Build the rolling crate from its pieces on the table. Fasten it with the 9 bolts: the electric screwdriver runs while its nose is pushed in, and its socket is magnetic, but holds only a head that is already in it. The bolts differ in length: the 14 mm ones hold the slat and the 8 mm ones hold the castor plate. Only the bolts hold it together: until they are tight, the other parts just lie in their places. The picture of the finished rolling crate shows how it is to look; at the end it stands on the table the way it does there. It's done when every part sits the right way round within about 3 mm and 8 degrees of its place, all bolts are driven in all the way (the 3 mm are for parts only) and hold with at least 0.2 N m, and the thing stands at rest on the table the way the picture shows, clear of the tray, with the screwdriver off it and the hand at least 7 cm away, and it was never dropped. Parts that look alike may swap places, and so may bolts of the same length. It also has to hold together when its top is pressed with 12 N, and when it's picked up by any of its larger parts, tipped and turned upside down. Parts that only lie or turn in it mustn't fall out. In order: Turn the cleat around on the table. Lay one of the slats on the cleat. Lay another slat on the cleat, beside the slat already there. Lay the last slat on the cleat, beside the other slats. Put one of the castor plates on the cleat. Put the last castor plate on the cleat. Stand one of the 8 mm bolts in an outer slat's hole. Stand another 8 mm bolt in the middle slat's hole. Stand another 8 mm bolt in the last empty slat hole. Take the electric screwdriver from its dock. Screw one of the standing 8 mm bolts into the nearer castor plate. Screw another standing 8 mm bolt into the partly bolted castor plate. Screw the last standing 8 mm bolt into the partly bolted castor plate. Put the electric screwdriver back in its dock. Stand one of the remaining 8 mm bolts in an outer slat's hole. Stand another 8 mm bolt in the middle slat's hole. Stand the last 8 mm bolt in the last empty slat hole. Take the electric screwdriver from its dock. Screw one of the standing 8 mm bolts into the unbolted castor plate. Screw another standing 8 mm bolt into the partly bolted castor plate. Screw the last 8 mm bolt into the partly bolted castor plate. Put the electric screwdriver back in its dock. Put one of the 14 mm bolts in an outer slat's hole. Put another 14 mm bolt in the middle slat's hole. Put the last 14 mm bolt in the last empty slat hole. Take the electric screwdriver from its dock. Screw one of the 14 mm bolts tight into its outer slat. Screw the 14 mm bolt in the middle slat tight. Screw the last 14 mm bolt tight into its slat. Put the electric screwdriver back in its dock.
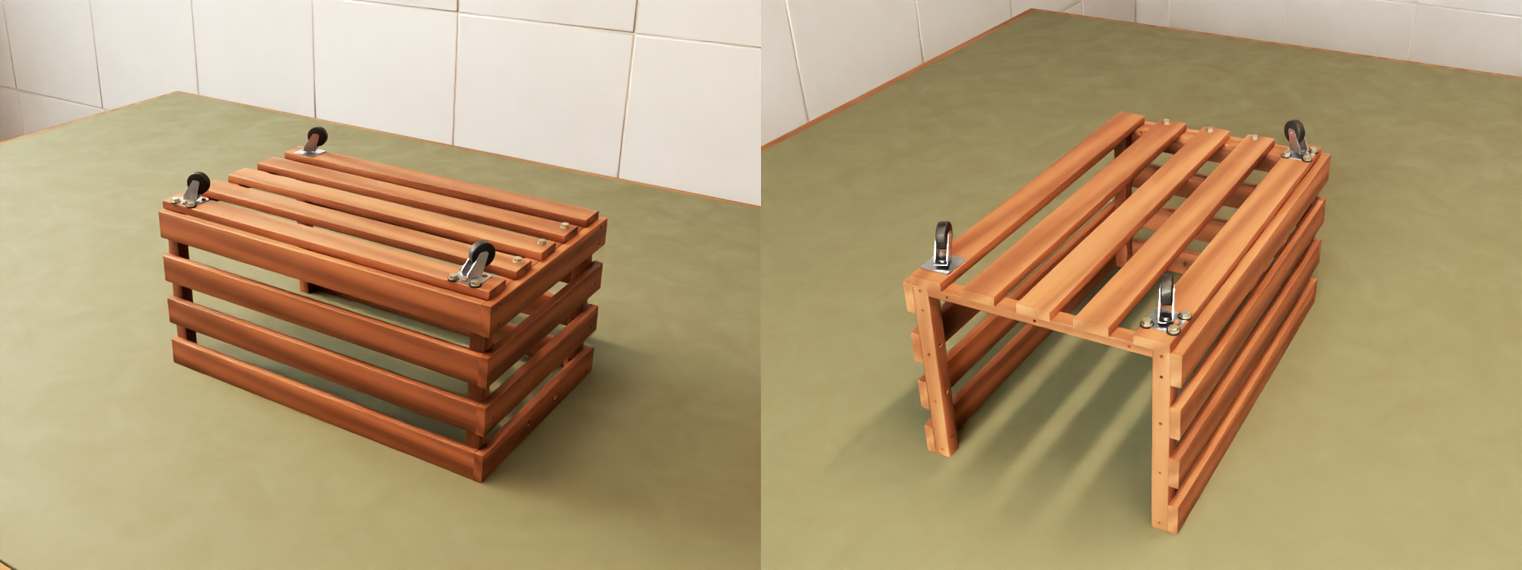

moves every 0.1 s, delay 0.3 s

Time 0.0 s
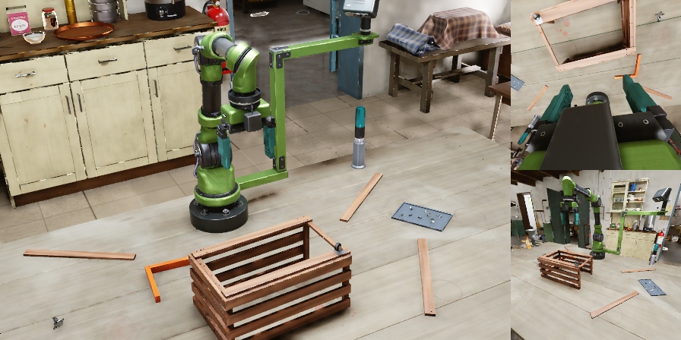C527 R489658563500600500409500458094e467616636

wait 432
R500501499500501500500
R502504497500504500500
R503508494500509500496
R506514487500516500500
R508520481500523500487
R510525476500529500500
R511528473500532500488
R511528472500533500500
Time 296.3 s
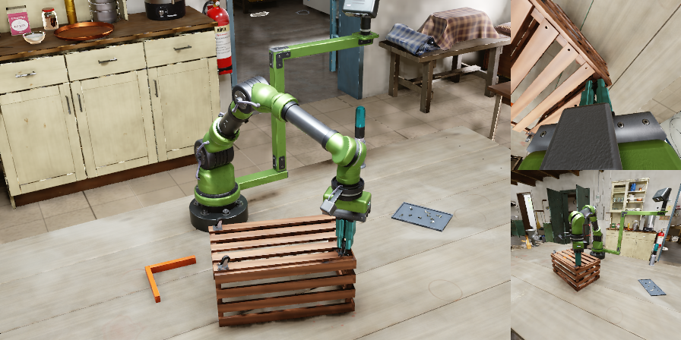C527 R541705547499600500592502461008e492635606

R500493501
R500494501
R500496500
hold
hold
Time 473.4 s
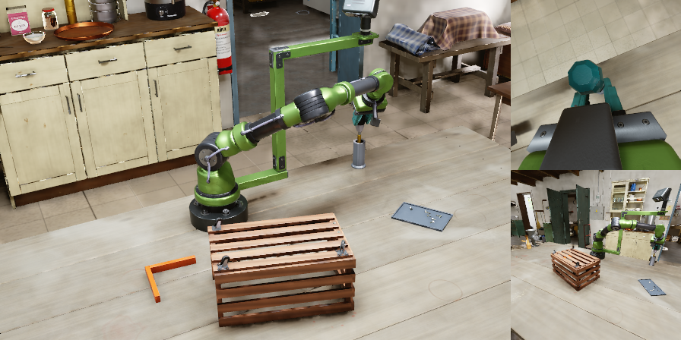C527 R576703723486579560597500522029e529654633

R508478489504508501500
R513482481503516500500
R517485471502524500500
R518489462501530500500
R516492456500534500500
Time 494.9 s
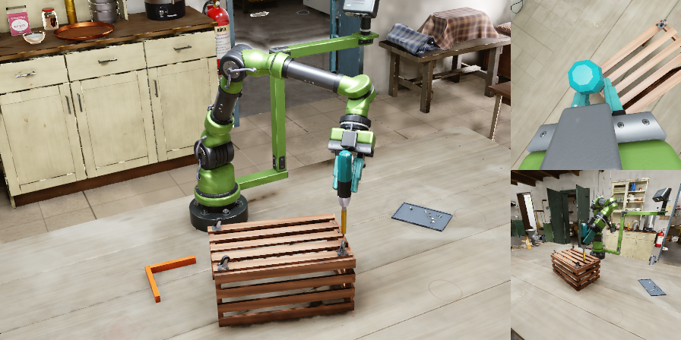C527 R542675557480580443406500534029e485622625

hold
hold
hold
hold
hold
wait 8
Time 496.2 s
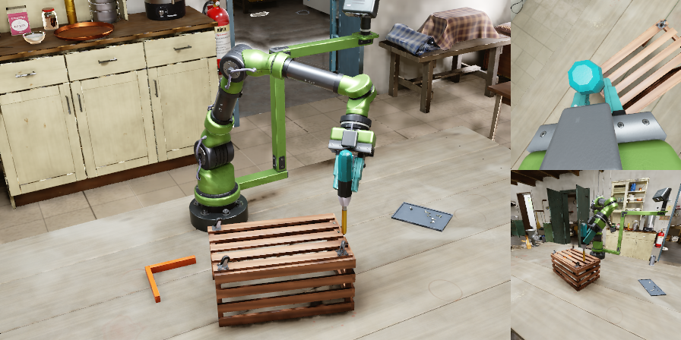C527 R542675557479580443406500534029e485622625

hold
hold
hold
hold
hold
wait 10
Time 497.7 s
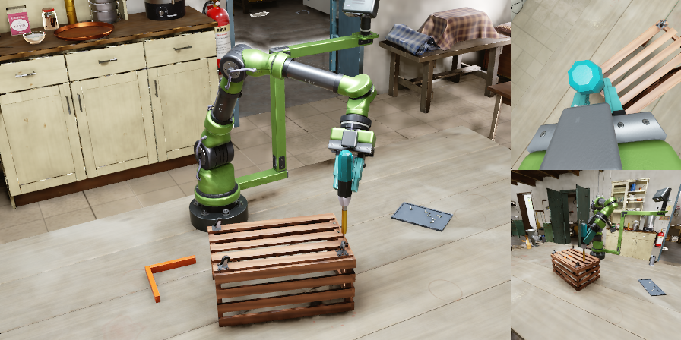C527 R542675557479580443406500534029e485622625

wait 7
R500498500
R500495499
R500491495
R500487488
R501487482
R501491478
R501498477500500500500
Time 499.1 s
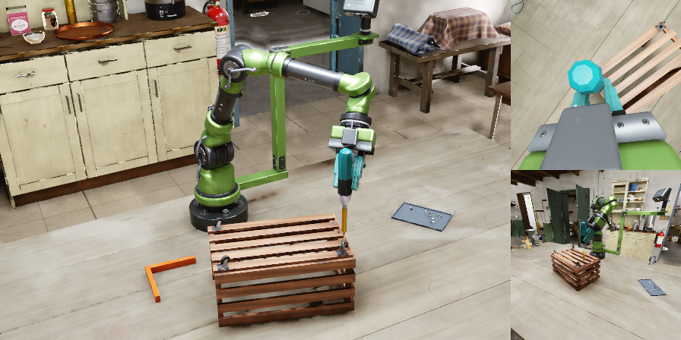C527 R542673555479580443406500535029e485622624

R501506480
R502512486
R501514493
R500513498
R501509500
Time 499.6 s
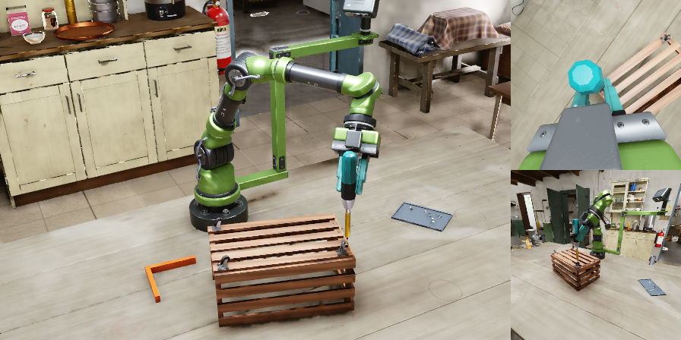C527 R543672545479580444406500535029e489626618

R501504500
R501501501
hold
hold
R500499500
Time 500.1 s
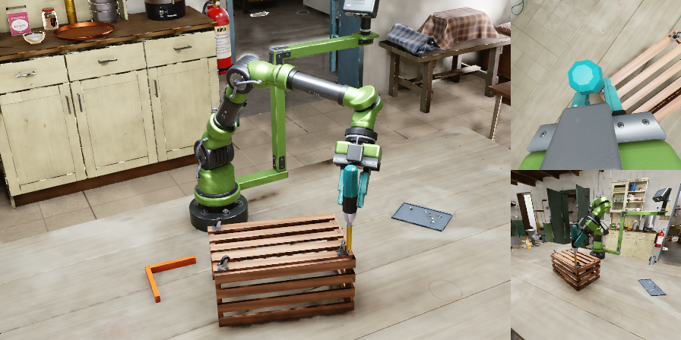C527 R543677543479580444406500535029e489627617

hold
hold
hold
hold
hold
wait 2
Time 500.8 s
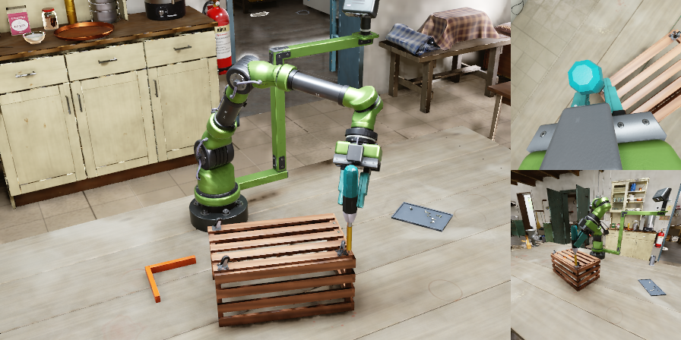C527 R543677543479580444406500535029e489627617

hold
hold
hold
hold
hold
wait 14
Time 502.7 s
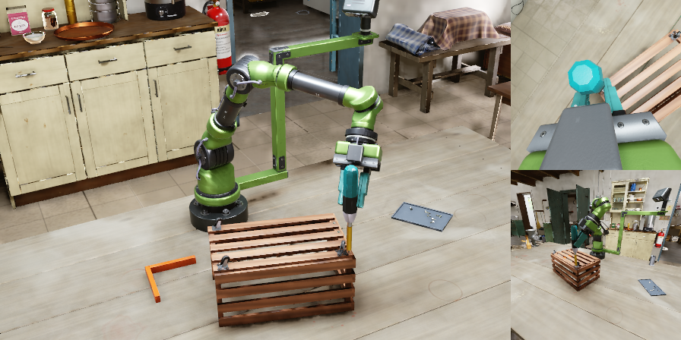C527 R543677543479580444406500535029e489627617

hold
hold
hold
hold
hold
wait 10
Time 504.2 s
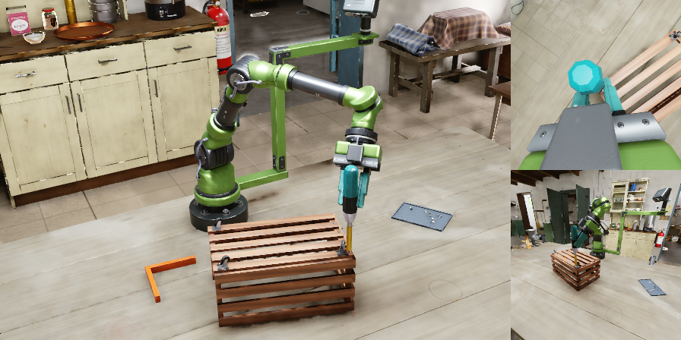C527 R543677543479580444406500535029e489627617

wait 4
R499500501
hold
R498501501
R498502501
R499502501
R500501501
R500502501
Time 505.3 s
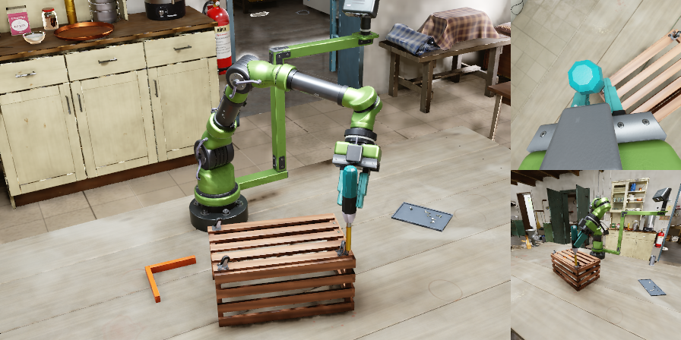C527 R542678544479580444406500535029e488626617

R500502500
R500502500
hold
hold
hold
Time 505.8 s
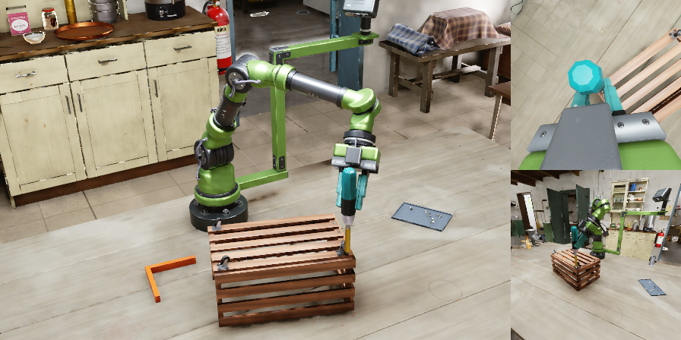C527 R542679544480580443406500535029e488626617

hold
hold
hold
hold
hold
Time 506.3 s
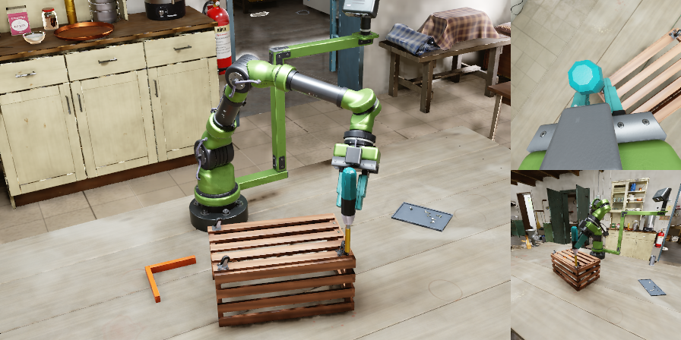C527 R542679544479580443406500535029e488626618

hold
hold
R500500500
R499499500
hold
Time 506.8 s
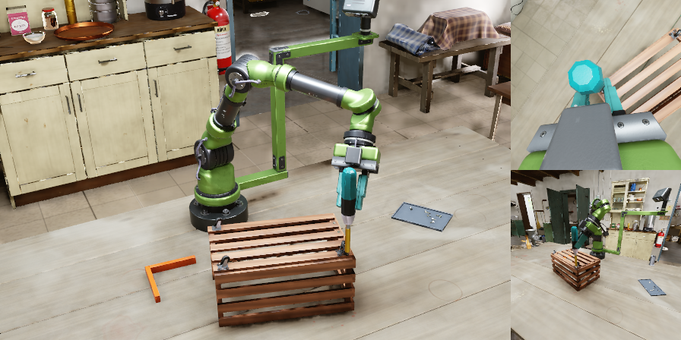C527 R542679544479580443406500535029e488626618

hold
R500500499
R500501499
R500501500
hold
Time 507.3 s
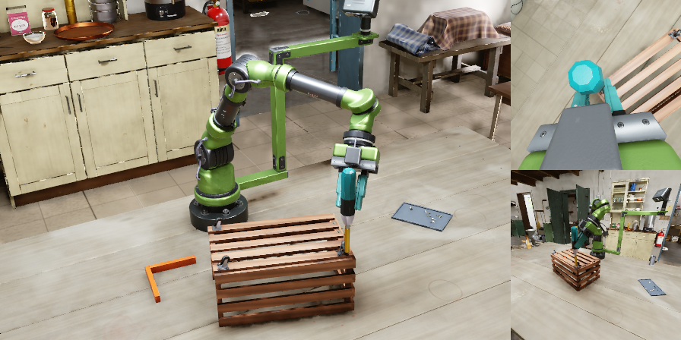C527 R542679544479580444406500535029e488626617

hold
hold
hold
hold
hold
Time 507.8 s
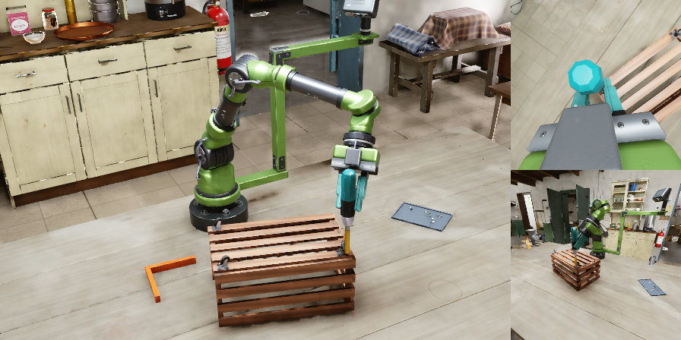C527 R542680544479580444406500535029e488626617

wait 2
R500500500
hold
R500501500
R500502500
R500503500501500500500
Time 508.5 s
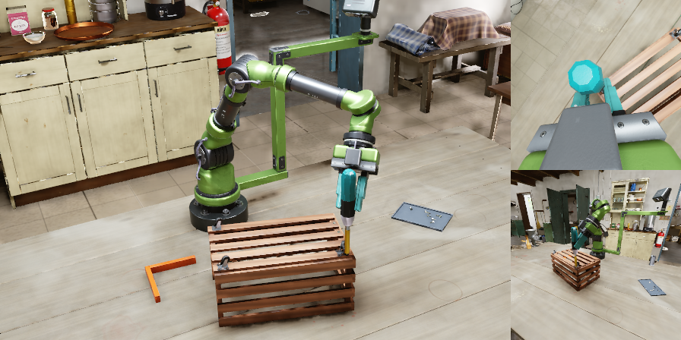C527 R542680544479580444406500535029e488626617

R500504500
R500505500
R500505500
R500505500
hold
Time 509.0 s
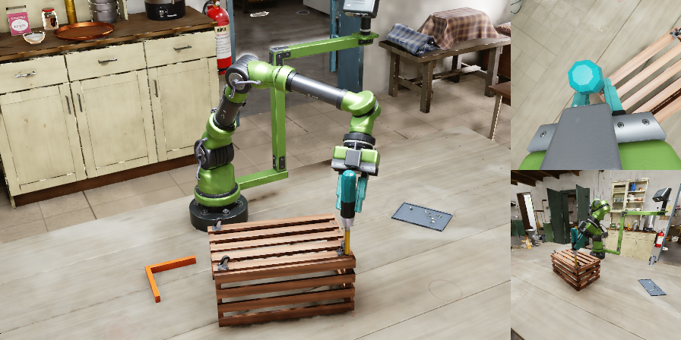C527 R542681544479580444406500535029e488626617

hold
hold
R500505499
hold
hold
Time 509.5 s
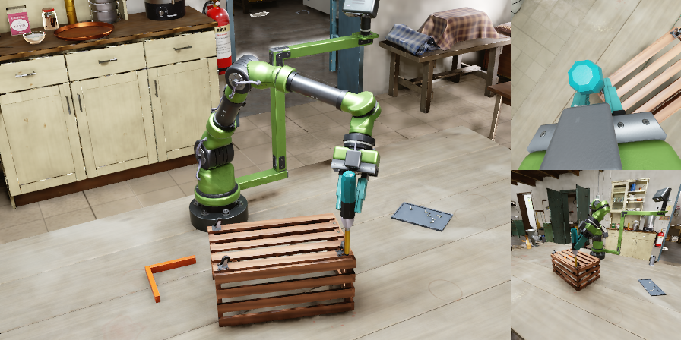C527 R542681544479580444406500534029e488626617

R500504500
hold
R500505501
hold
hold
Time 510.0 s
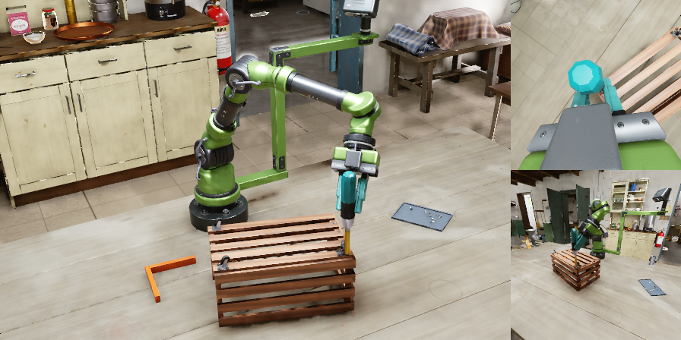C527 R542681544479580444406500535029e488627617

R500504500
hold
R500505500
hold
hold
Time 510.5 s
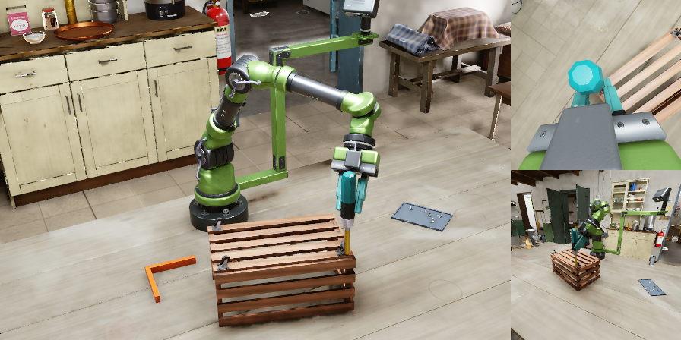C527 R542681544479580444406500534029e488626617

hold
hold
hold
R500505499
hold
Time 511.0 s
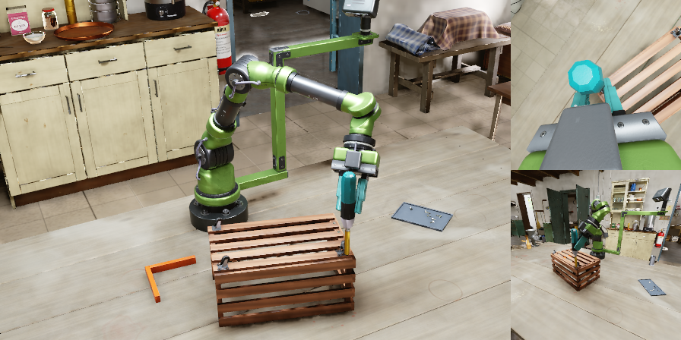C527 R542681544479580444406500534029e488627617

hold
hold
hold
hold
hold
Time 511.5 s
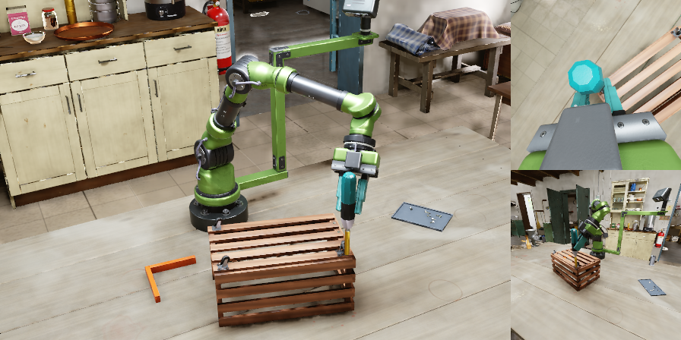C527 R542682544479580444406500534029e488627617

R500505500
hold
hold
hold
hold
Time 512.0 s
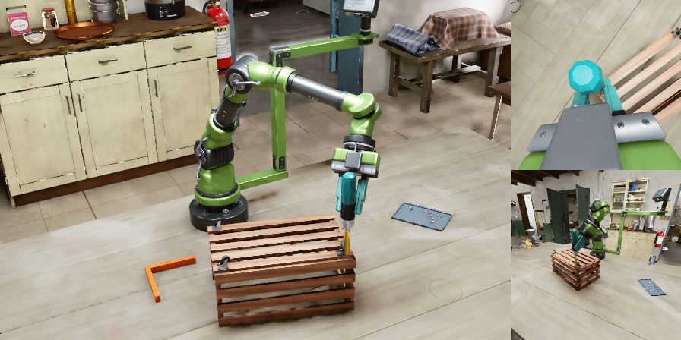C527 R542682544479580444406500534029e488627617

hold
hold
hold
hold
hold
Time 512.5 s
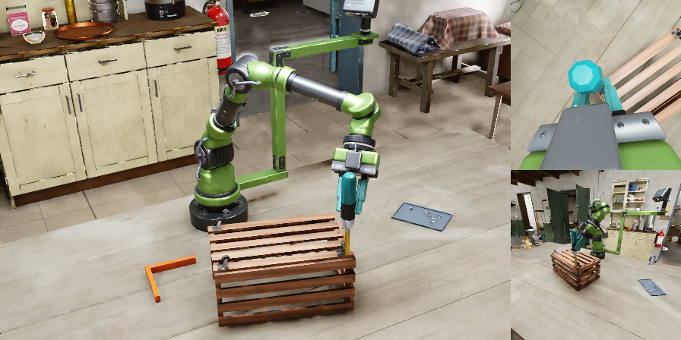C527 R542682544479580444406500534029e488627617

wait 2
R500503500
R500502500
R500501500500500500500
R501500500500498500500
R500499500500497500500
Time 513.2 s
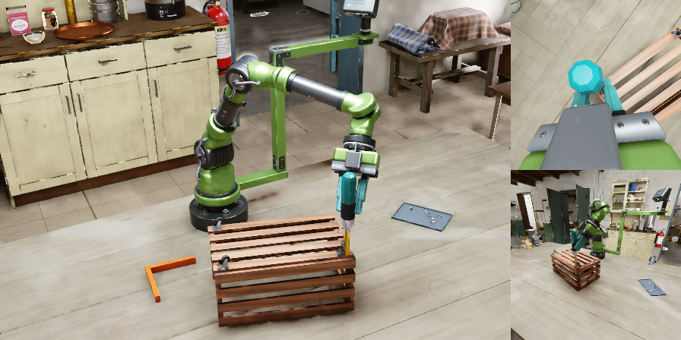C527 R542681544479580444406500534029e488627617

hold
R499499500
hold
R500498500
R501497500
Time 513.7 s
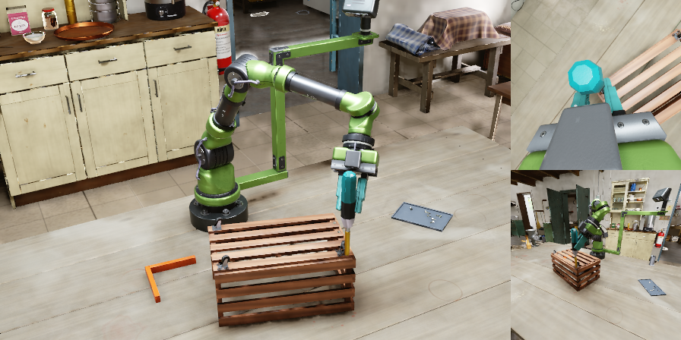C527 R542681544481580443405500532029e488626617

hold
hold
R500496501
hold
R500496501
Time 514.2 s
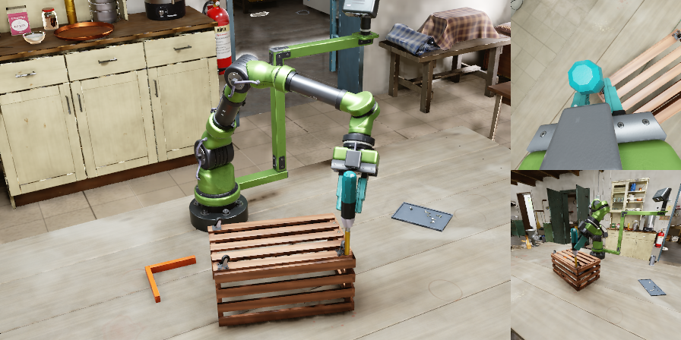C527 R542681544481580444405499532029e488626617

R500497500
hold
hold
hold
R500499501
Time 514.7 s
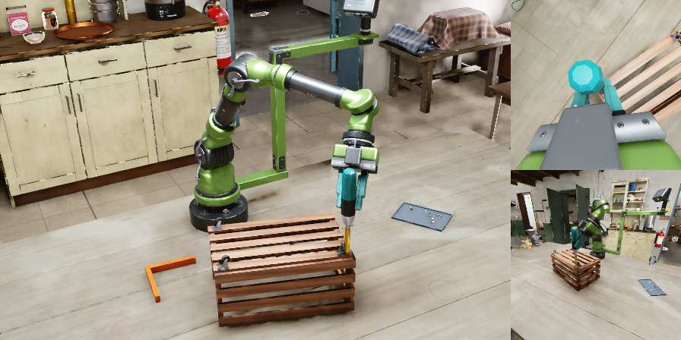C527 R542679544481580443405500532029e488626618

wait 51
R500498500
R500496499
R500492499
R500488500
R500484501
R500482501
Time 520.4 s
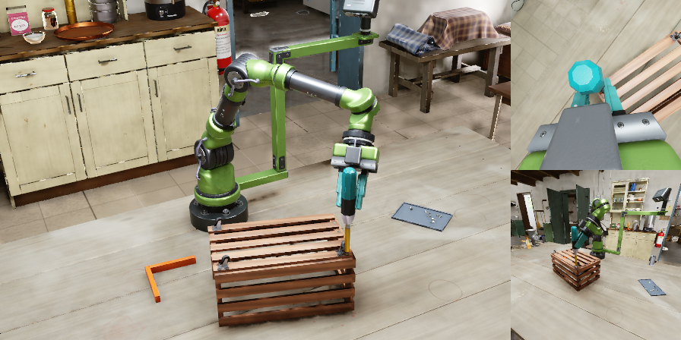C527 R542678544481580444405500532029e488626618

R500484503
R500487506
R499492511
R498496517
R497501522499501500500e491493510
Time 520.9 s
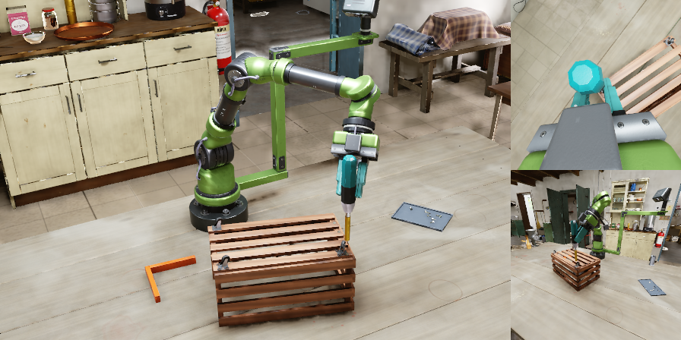C527 R542671545481580444405500532029e488625620

R497504524
R497506524500501500500
R498507524501501500500
R499506522
R500505520500501500500
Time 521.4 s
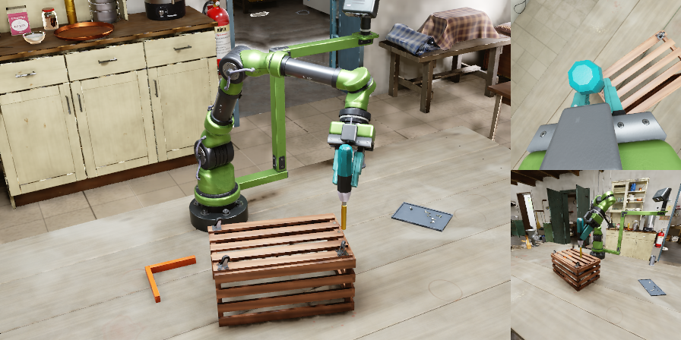C527 R541671555480580443405500533029e483621626

R500504516
R500503511500501500500
R500501506
hold
hold
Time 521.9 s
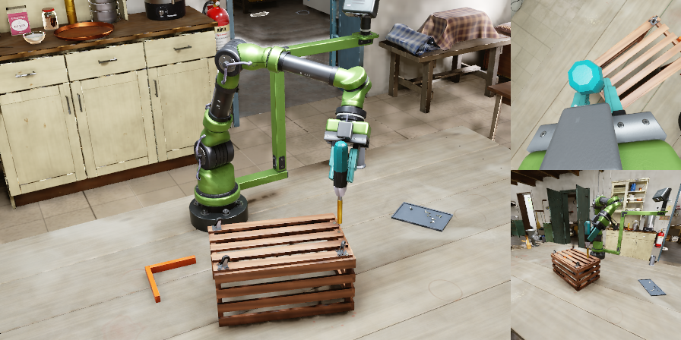C527 R540674566480580443406500534029e481619630

R500500500
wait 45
R500500501
R500502501
R500505501
R500509500
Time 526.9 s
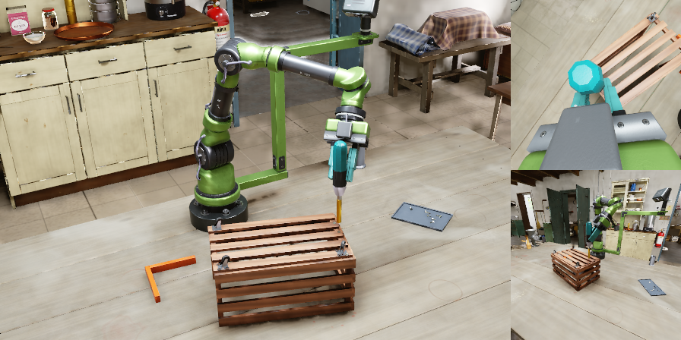C527 R540674567479580444406500535029e481619630

R500511500
R500510500
R501508500
R501504500
R500502500
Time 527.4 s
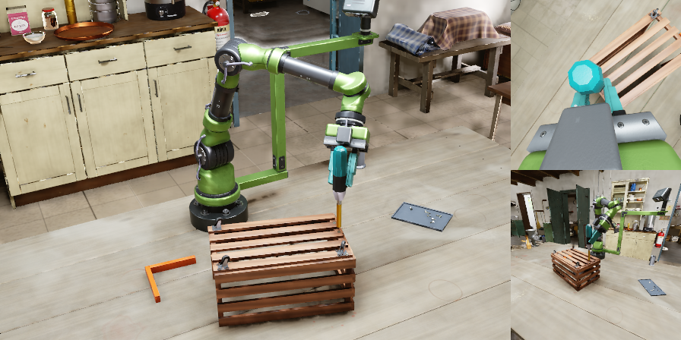C527 R540679567479580444406500534029e482620630

R500501500
R500502501
hold
R500503501
R500504501
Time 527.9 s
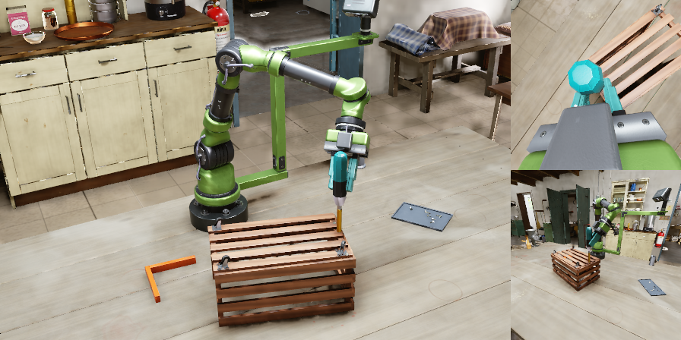C527 R540681567479580444406500534029e482620629

R500505500
hold
R500504500
hold
hold
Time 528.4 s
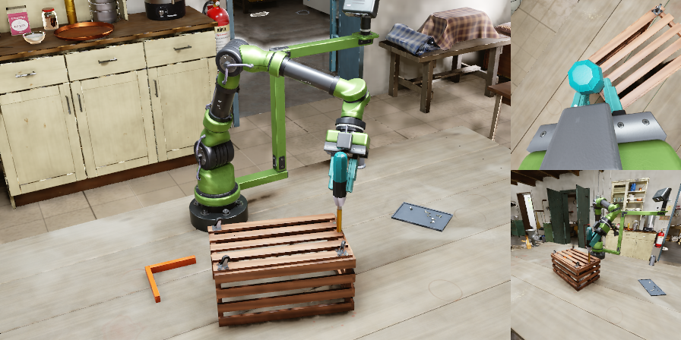C527 R540681567479580443406500534029e482620629

R500501500
R500499500
R500498500
R500497500
R500495500
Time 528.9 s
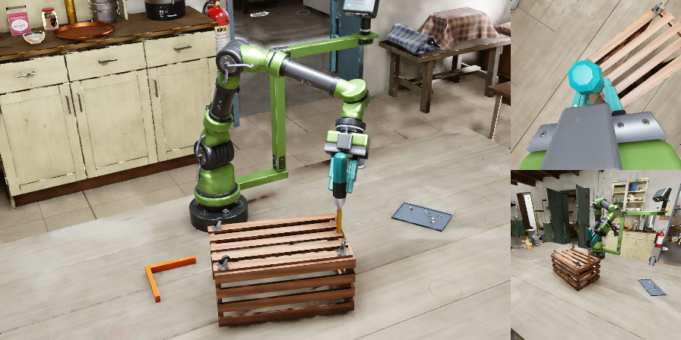C527 R540681567479580443406500535029e482620629

R500494499
R500494499
R500493500
R501492500
R502491500
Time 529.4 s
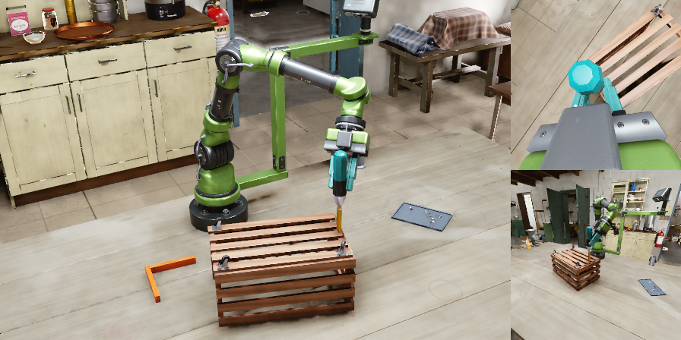C527 R540680567479580444406500535029e482620630

R501492500
R501494501
R500496501
R499497501
hold
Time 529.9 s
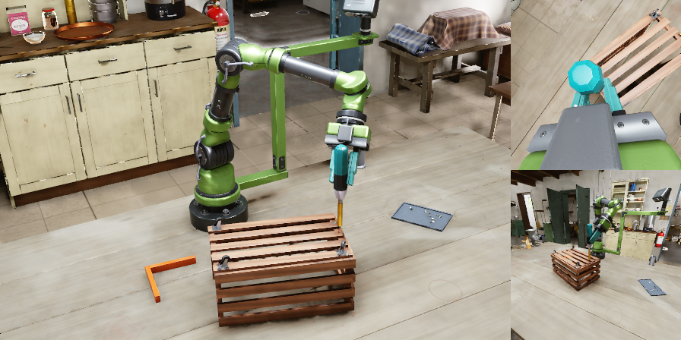C527 R541676567479580444406500534029e482620630

hold
hold
hold
hold
hold
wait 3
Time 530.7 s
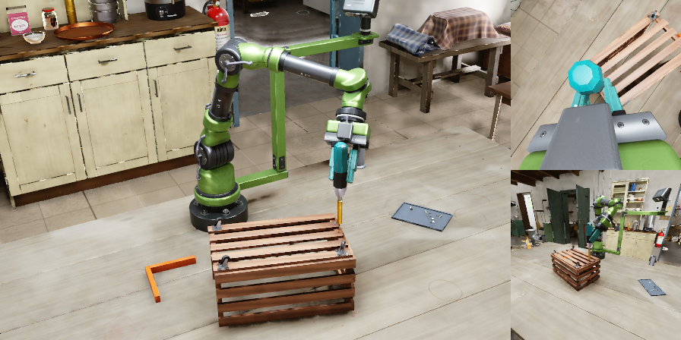C527 R541675567479580444406500535029e482619630

hold
hold
hold
hold
hold
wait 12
